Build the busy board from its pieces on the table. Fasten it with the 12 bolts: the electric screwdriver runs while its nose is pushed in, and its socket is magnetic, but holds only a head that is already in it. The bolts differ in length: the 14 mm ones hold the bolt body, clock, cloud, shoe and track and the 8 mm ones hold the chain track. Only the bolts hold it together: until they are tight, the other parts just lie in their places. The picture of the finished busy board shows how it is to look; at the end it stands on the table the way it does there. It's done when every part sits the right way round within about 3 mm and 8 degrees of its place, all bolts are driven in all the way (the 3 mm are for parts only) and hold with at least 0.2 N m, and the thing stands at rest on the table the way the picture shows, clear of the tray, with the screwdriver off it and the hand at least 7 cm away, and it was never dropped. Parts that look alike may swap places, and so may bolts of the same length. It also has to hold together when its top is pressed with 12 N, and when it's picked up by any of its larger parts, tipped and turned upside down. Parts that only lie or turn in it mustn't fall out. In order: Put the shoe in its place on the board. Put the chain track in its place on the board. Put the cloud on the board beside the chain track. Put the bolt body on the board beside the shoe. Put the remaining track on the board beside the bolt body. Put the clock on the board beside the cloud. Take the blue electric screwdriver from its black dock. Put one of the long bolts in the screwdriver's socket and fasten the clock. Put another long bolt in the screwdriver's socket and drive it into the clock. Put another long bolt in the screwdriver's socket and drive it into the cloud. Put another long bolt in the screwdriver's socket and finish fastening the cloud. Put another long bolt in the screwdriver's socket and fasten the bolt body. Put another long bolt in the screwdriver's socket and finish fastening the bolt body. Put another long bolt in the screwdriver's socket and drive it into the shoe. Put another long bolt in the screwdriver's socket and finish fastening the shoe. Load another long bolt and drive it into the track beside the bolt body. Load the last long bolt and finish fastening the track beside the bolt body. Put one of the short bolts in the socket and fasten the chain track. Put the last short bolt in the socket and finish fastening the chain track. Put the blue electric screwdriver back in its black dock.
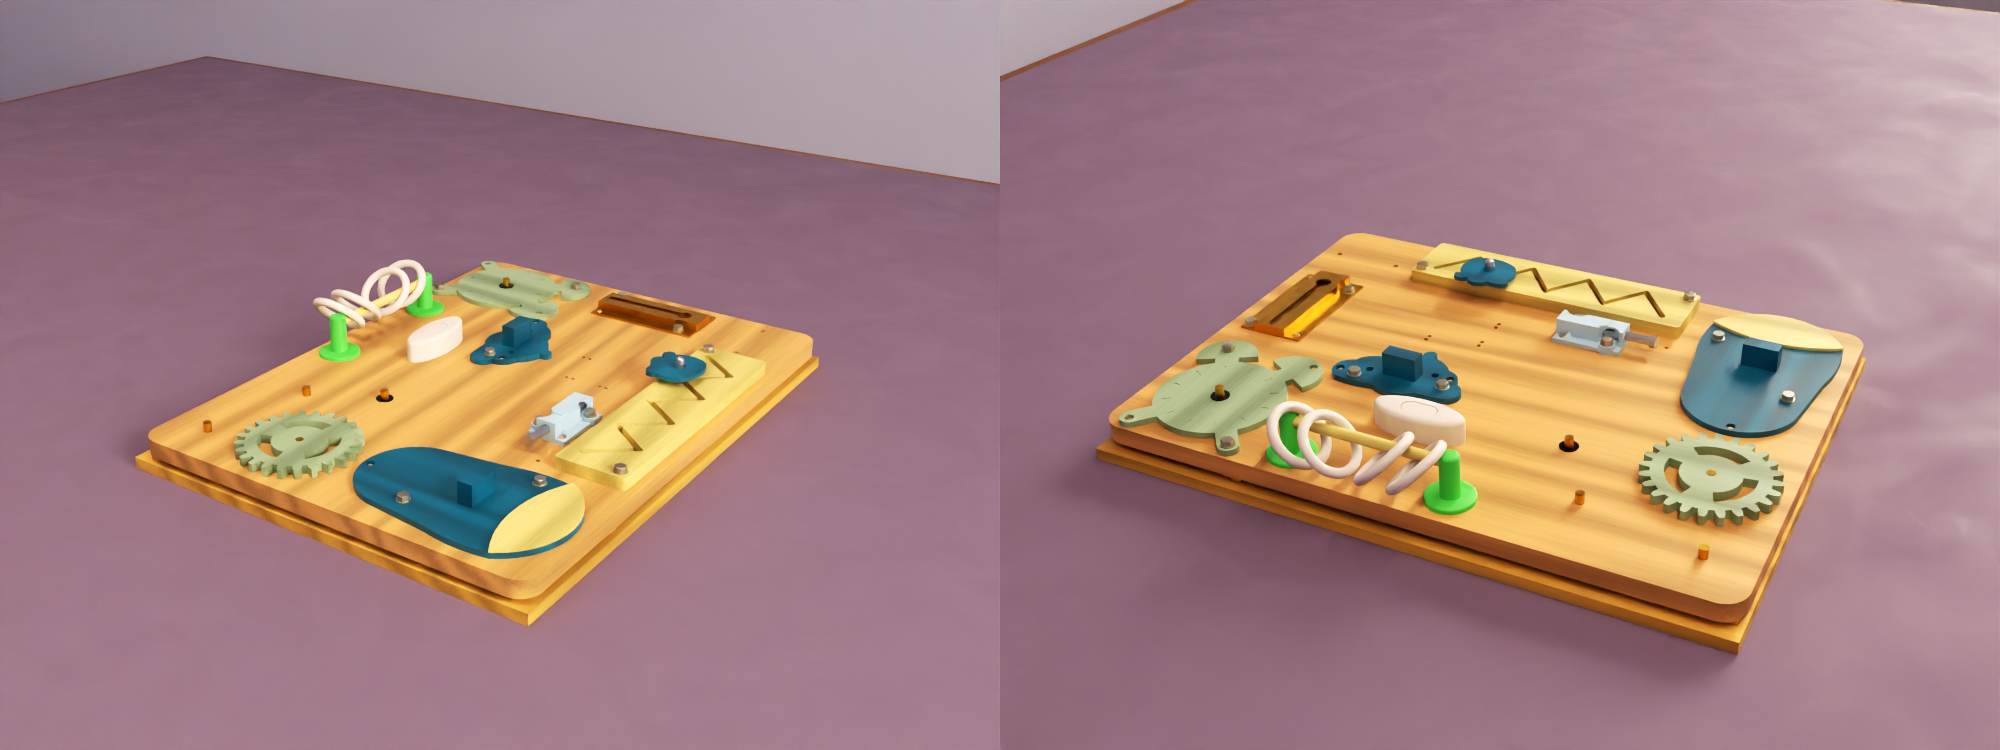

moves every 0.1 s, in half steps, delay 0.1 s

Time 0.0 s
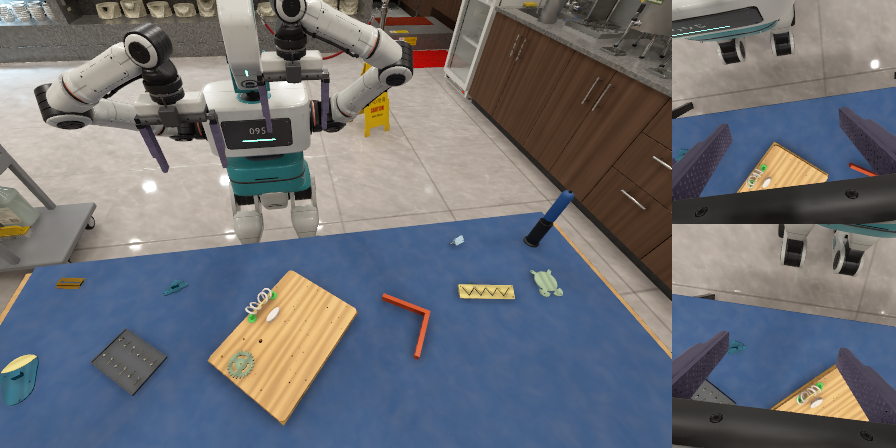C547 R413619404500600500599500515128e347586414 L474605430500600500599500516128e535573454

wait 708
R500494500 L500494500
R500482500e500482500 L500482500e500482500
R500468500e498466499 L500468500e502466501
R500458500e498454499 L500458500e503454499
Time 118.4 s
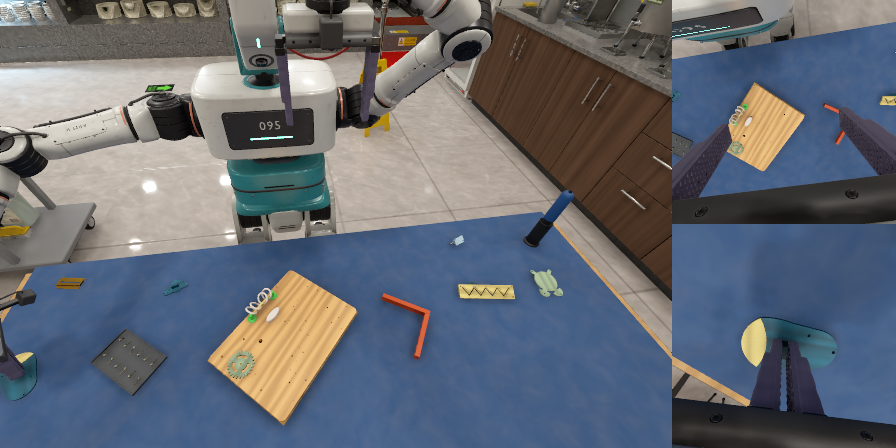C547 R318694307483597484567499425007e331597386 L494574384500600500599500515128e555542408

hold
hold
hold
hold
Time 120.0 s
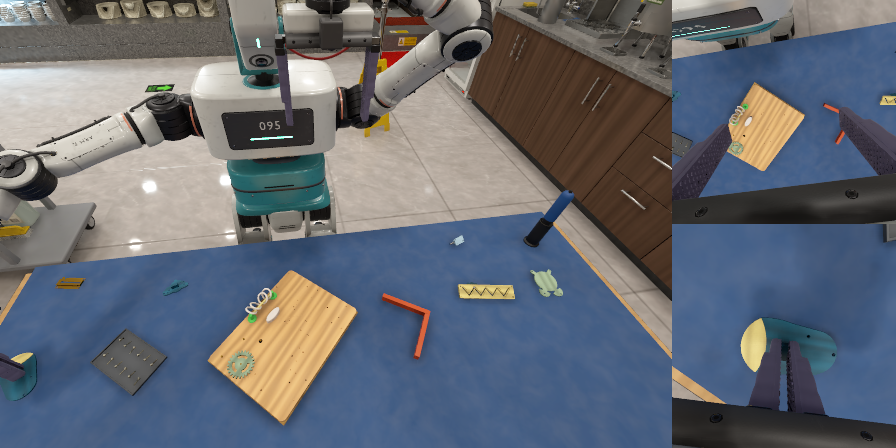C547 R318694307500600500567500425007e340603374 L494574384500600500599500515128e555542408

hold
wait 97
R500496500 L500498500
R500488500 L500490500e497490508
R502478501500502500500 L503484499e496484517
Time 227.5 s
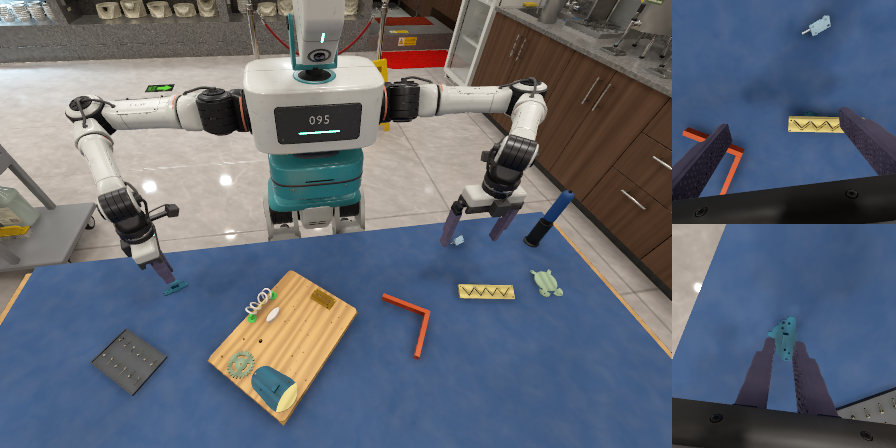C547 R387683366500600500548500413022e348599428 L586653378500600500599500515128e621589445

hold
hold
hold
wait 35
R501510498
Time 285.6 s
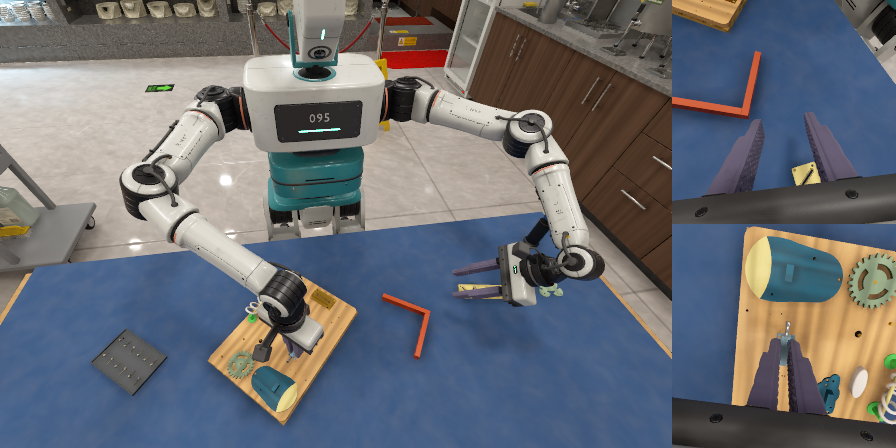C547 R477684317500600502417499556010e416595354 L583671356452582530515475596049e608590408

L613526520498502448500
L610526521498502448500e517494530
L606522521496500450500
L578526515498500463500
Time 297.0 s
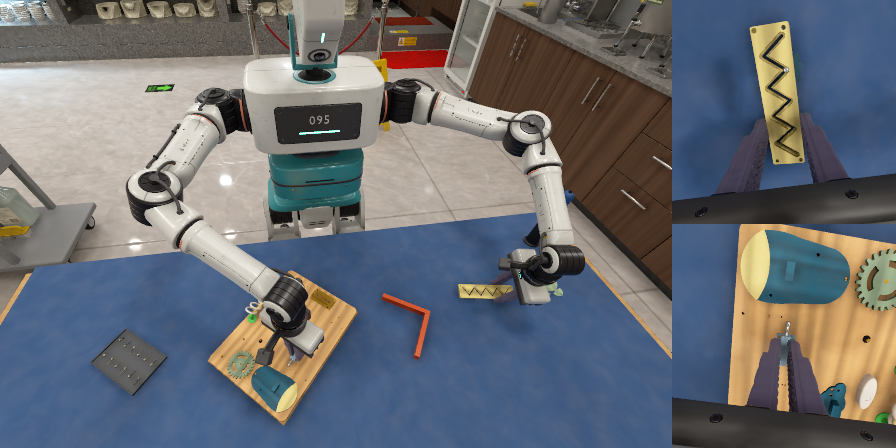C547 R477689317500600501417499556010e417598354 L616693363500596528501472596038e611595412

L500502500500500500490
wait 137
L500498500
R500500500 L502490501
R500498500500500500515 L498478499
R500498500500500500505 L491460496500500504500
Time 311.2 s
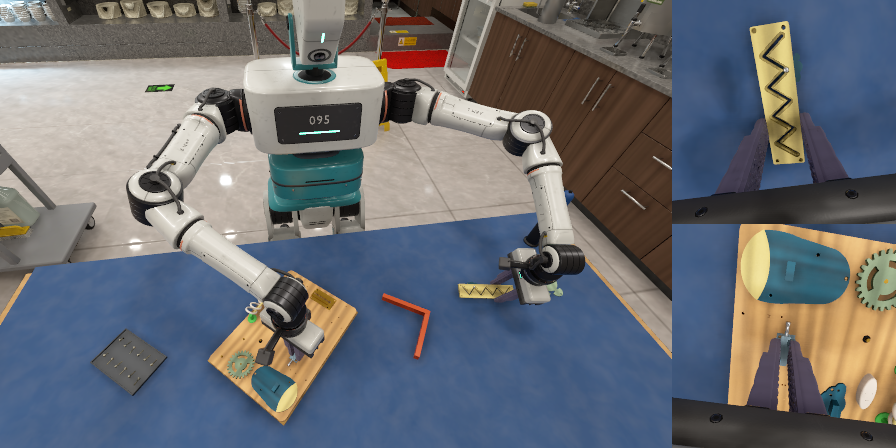C547 R477689317500600502417499556010e417598354 L616691363500596528501472596038e611594413

R500496500 L472452489496500514500
R500488500 L434462477490500534500
R503478499500500496500 L403472466486502548500
R509464504503502488500 L391478463483502553500
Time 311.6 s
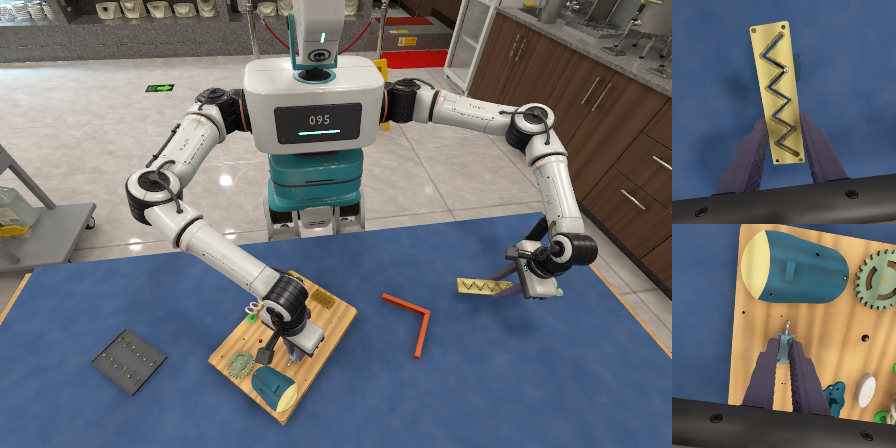C547 R477687317500600502417500556015e416597354 L605682359483596523506478597038e613593415

R518454509508504477516 L389478462481500555500
R532452513514508457500 L391476463481498555500e502522504
R546452518518512438527 L392474461479498555500
R549450517521512430500 L390472460477498554500
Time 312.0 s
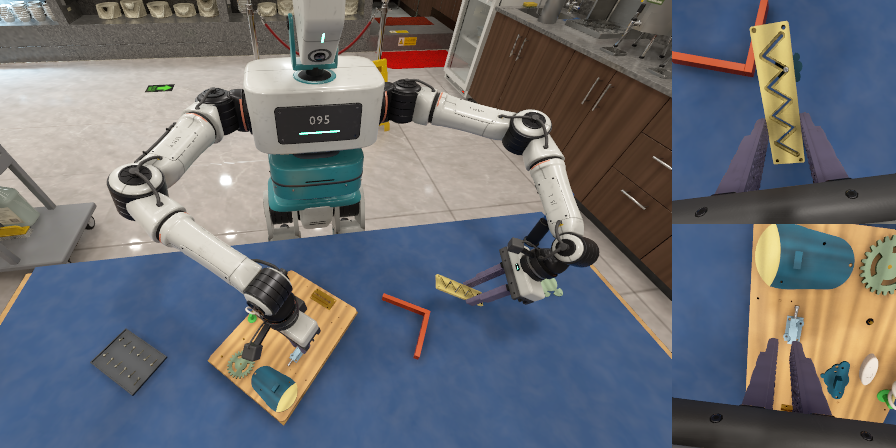C547 R483678320526596508422516560023e403599357 L582677351446584510511495599038e613599416

R550448515521512430516e434548529 L393470459475496553500
R549446517523510431500 L395470461474496552500
R547442516523510431504 L396470459474494552500
R542442515526508431500 L396472459474492552500
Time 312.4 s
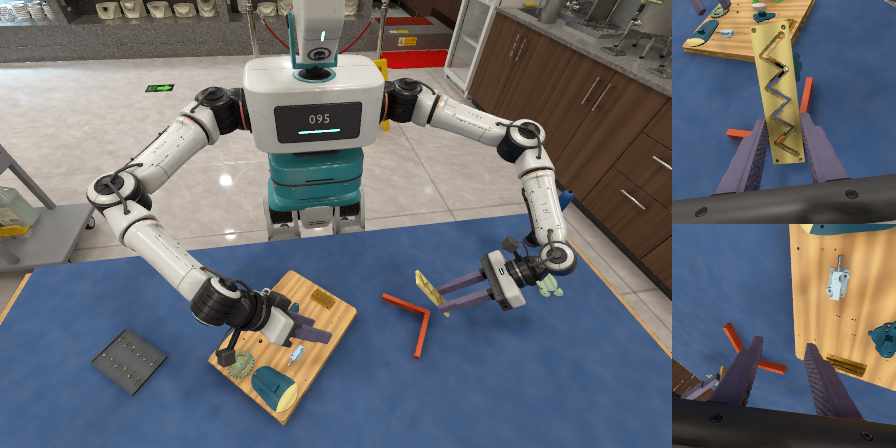C547 R494666323571569518442541571054e391611363 L559670342418557495507518598038e612607416

R541440514526508431504 L397470460473492549500
R543440514526506434500 L401468462471490548500
R546448513522506443500 L402468463471488548500e473566490
R548472514513504465500 L405470463473486549500
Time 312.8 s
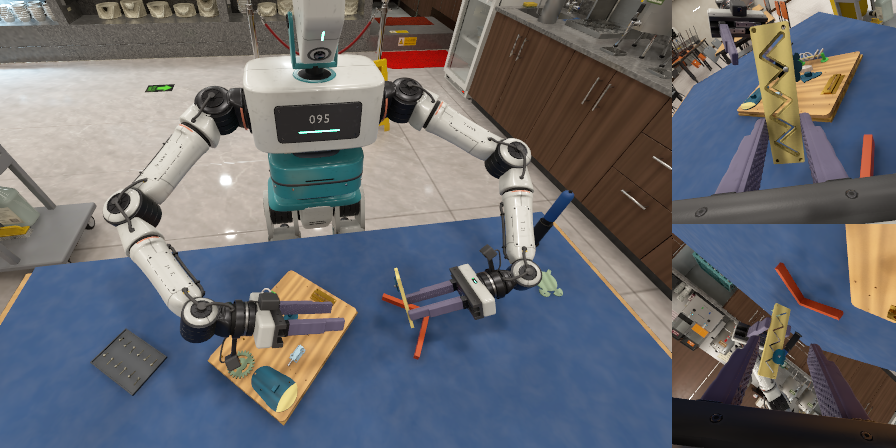C547 R503653326595523522469549582058e392627369 L537663334404521481490538592038e607620414

R540494512504502486500 L414472464475488546500
R523500508 L435476472480490535500
R508500503501500498500 L457484482486492522500
L479492491493496510500
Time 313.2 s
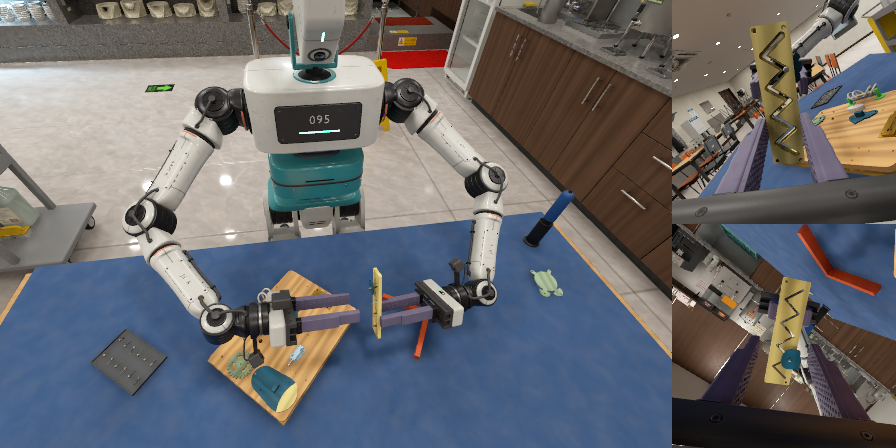C547 R510650328597512521476549584058e394630369 L521657327405488473470547583038e598634411

hold
hold
hold
hold
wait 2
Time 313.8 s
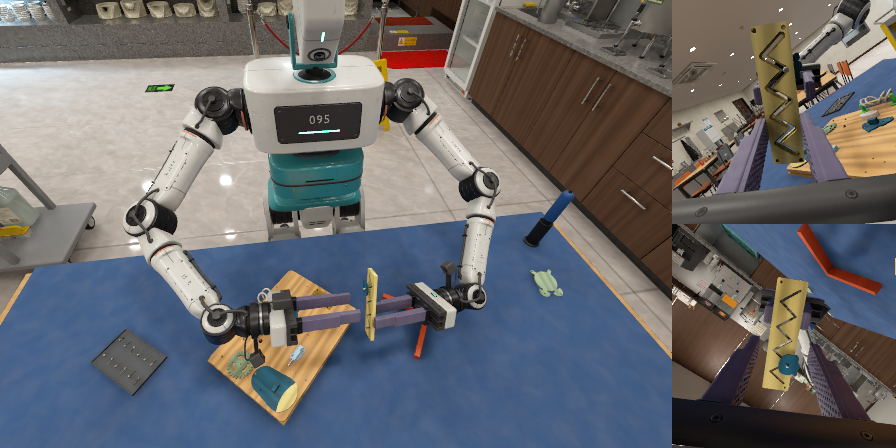C547 R510650328597511521476548584058e395631369 L519657326405485472469547582038e598634411

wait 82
R507502500
R521504501501500498500
R530504505
R532504506503500499500
R527504506
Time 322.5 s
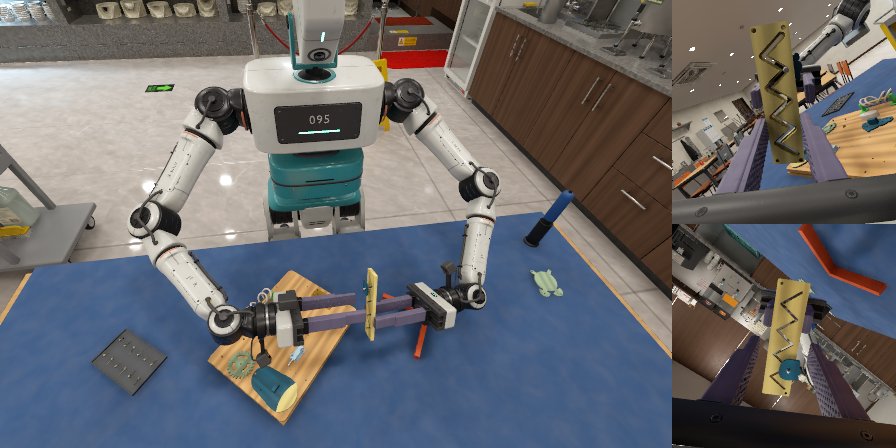C547 R515651329597510522476548584058e398632368 L519657326405485472469547582038e598634411

R526502505
R518502505
hold
hold
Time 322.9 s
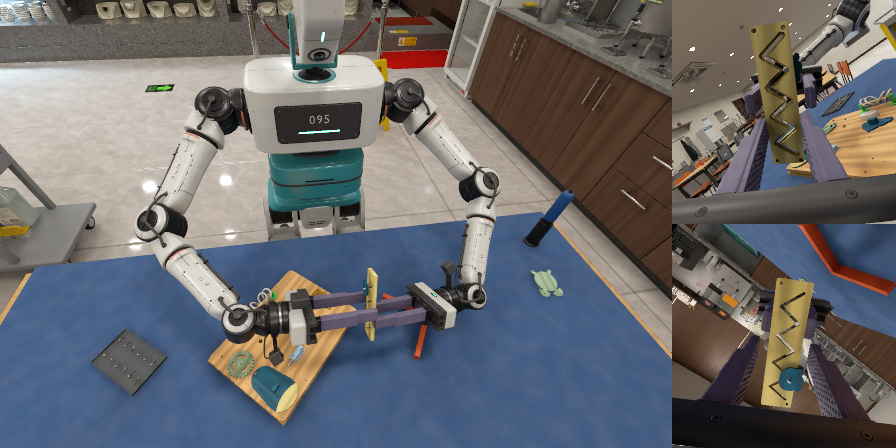C547 R519652330597510522476547585058e401632367 L519657326405485472469547582038e598634411

R500500500500500500460
R501500498500500500460
R500500500500500500460
R500500500
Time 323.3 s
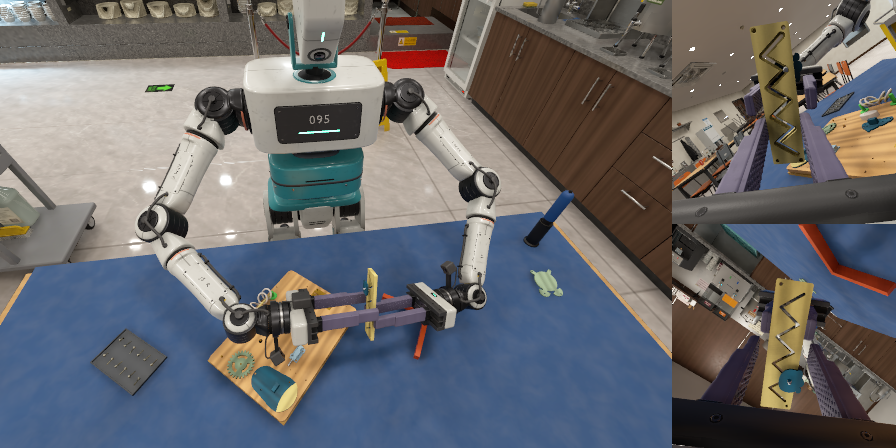C547 R520652330597510522476547585058e401632367 L519657326405485472469547582038e598634411

hold
hold
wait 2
R500500500500500500462
hold
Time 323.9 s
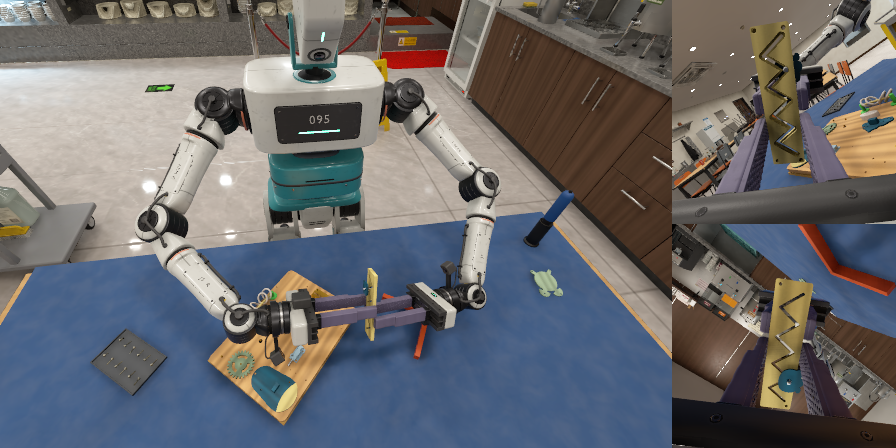C547 R520652330597510522476547585038e401632367 L519657326405485472468547582038e598634411

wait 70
L500500500500500500514
L500500500500500500512
hold
hold
hold
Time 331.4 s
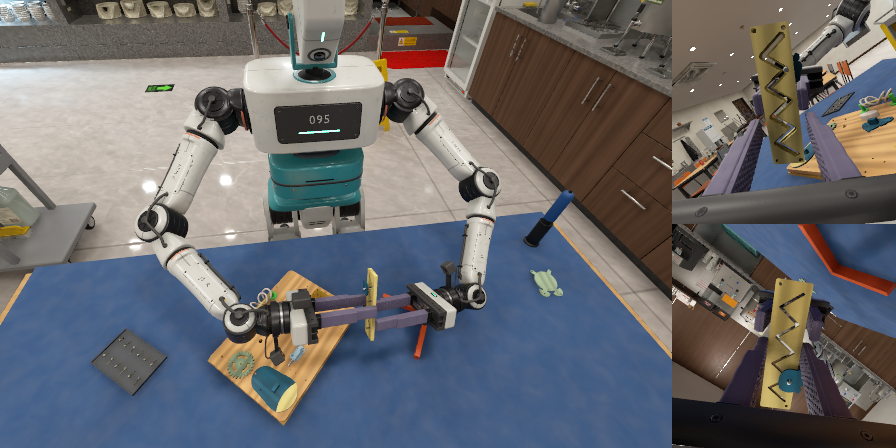C547 R520652330597511522476547585038e401632367 L519657326405485472468547582052e598634411

L502500501
L506500502
L514502504
L520504506
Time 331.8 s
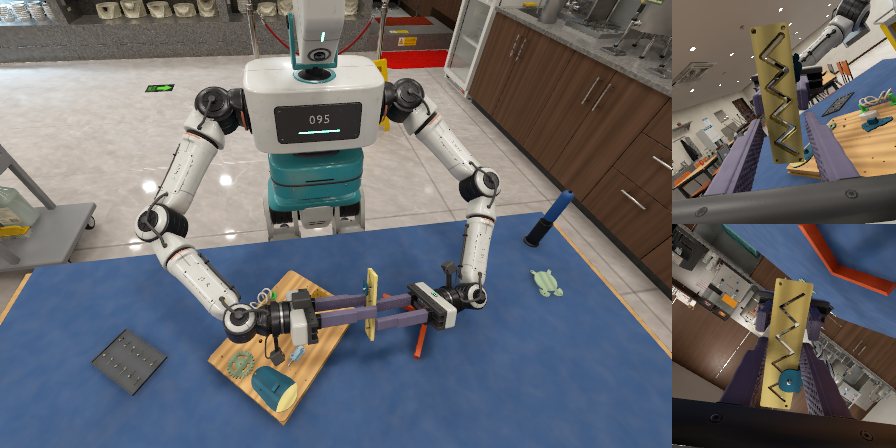C547 R520652330597510522476547585038e401632367 L520657327405485472469547582050e598634411

R492498497 L522504507
R482498495 L525504506e508492503
R465504492496500507500 L538506511504500498500
R456514491493498519500 L556508517510500495504
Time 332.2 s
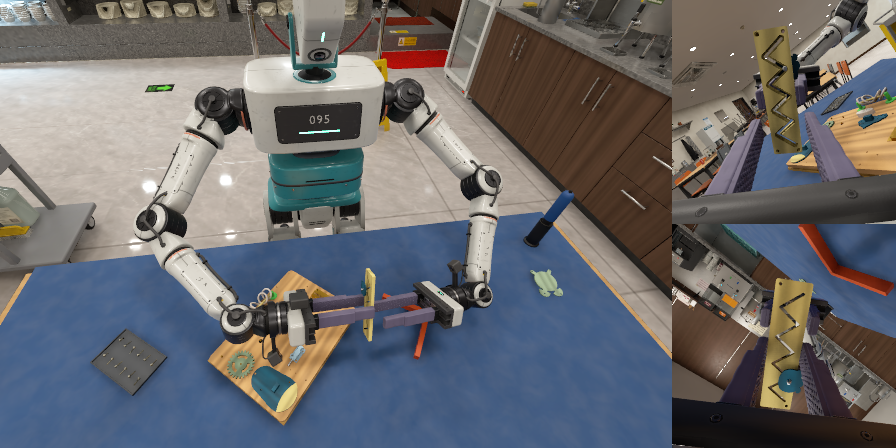C547 R517652329597511522476547585038e398631368 L525658328405486472469547582050e600633413

R460530491486496541500 L574516526528500487500
R468548491476494559500 L589520529545498479500
R470556488474492566500 L598520530550496475500
R466556486474492569500 L599520531550496475508e542432532
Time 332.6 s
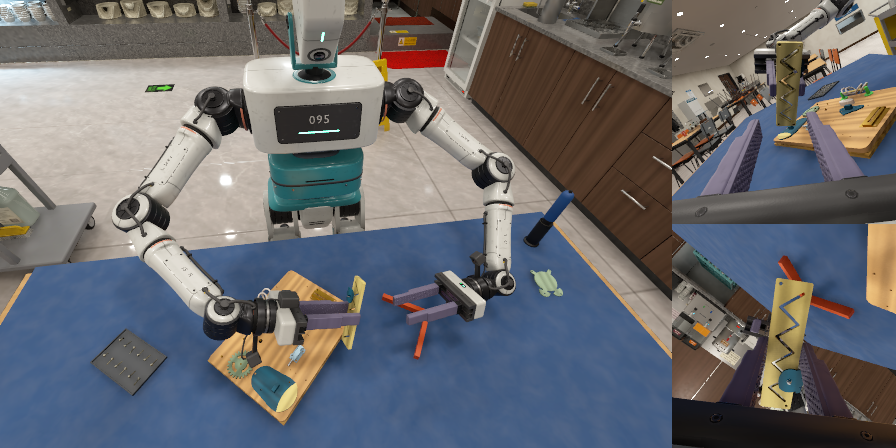C547 R508660327587545521457547577038e395615362 L543661334405505469472529592054e611622422

R465554484476492570500 L601520532551494476500
R460552484477490569500 L600520533551490476500
R459548486477488569500 L599522535550486475500
R459546486479488570500 L600520533548484474507
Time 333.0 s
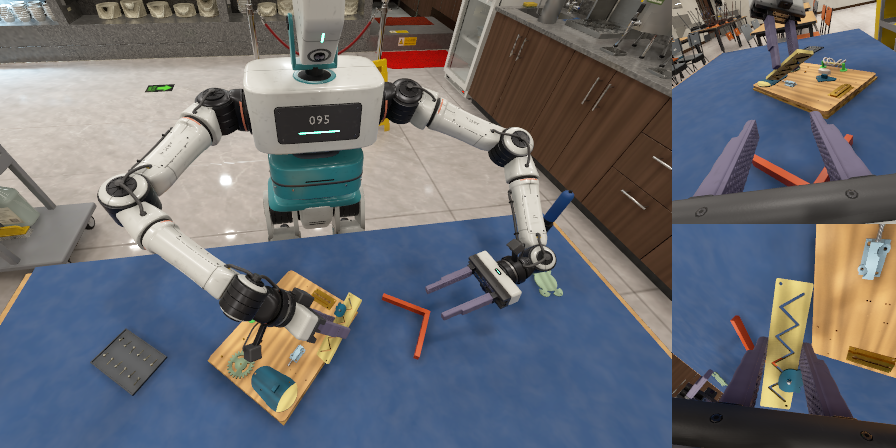C547 R500672324551585514431530565038e407598356 L565666341410534471468498595062e617610429

R460544484480488568500 L601518535546482473500
R462544485480490564500 L601520535546480473500
R475542491487494542500 L600520536543476473500e508466517
R491540496494496520500 L601518535542474472509
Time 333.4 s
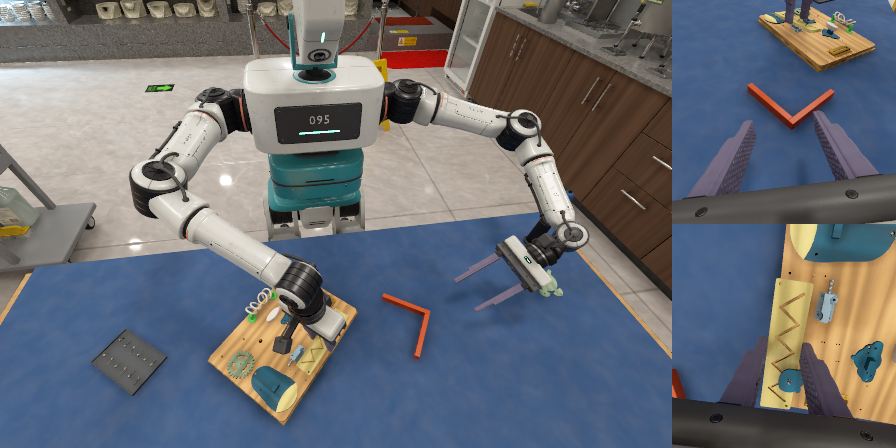C547 R492681320504600502418502557038e427592354 L587670348424560475452474584069e620602434

R496526500 L601516535540472471500
R499510502 L604518534538468470500
R502500501 L606518535536466471500
L604516534532466468500
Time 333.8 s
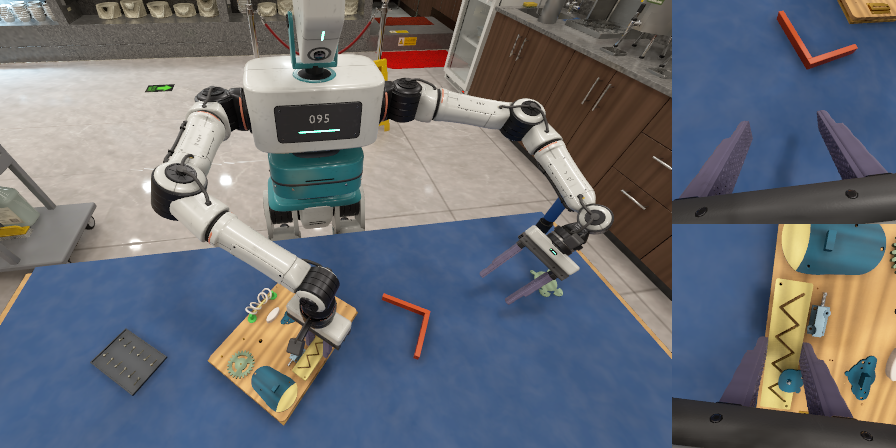C547 R490685320499600501417499556038e429593354 L610674356445581481428465560078e620598437

L604514534531464467500
L606514535528462468500
L606514535523460467500e500486500
L607512533522460466500
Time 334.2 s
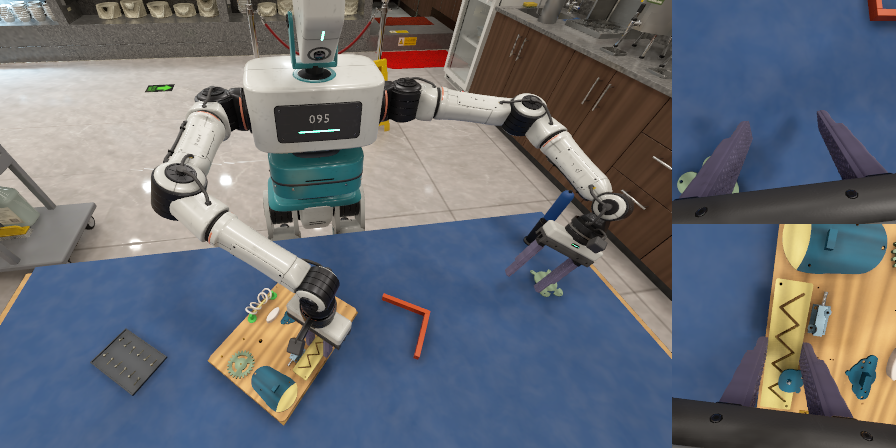C547 R491685320500600501417499556038e429593354 L633678364470595489408474529078e621595438

L606512535520460465500
L597514534519462467500
L568522524513474475500
L534528510506488487500
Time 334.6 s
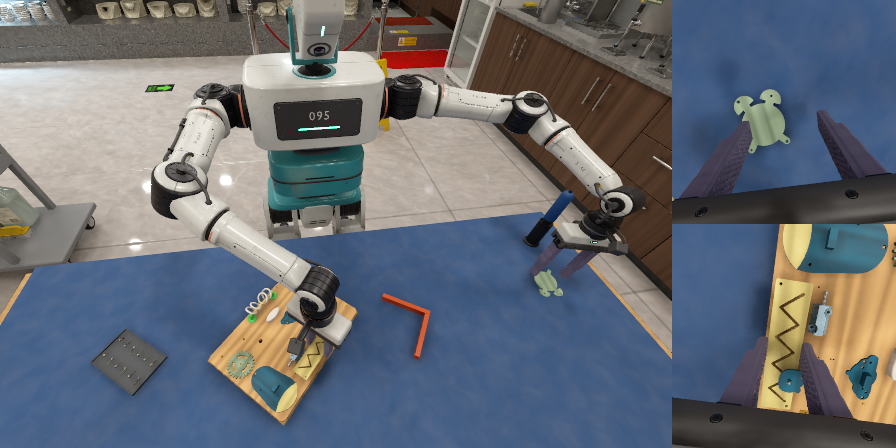C547 R491685320500600501417499556038e429593354 L655680371496600498400496498078e620595436

L512520503502496494500
hold
hold
hold
